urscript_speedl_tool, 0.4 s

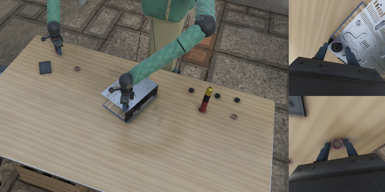R -510 1540 1665, 1 100 0, -58 0 81, 49. L -7 1425 1109, -1 100 0, 16 0 99, 56. Base. Camera 1554, 6 77 64, 100 -7 0

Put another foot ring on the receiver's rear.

speedl(in_tool([-0.002, 0.001, -0.001, 0.00, -0.01, 0.00]), a=5) # right
rq_move(177) # right
speedl(in_tool([0.000, 0.000, 0.000, 0.00, 0.00, 0.00]), a=5) # left
rq_move(125) # left
set_base([0.000, 0.000, 0.000])
